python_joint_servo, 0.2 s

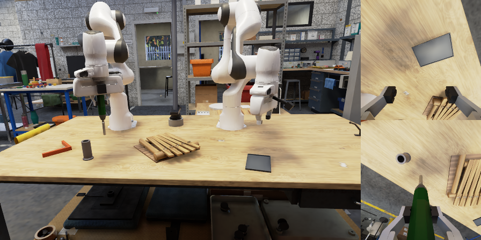R joints 59 -4 -45 131 -5 53 -20, 545 -245 266, -3 -3 -100, -61 79 -1, 29. L joints -19 1 9 143 0 36 -135, 520 439 180, -1 0 -100, 82 -57 -1, 80. Camera 1460 198 436, -96 -11 -26, -10 99 -4
right.servo_j([1.025, -0.064, -0.779, 2.295, -0.083, 0.933, -0.354])
right.gripper.move(0.029)
left.servo_j([-0.337, 0.017, 0.165, 2.494, -0.002, 0.636, -2.350])
left.gripper.move(0.080)

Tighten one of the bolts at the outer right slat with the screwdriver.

right.servo_j([1.059, 0.029, -0.723, 2.227, 0.001, 0.951, -0.324])
right.gripper.move(0.000)
left.servo_j([-0.337, 0.016, 0.165, 2.494, -0.001, 0.636, -2.351])
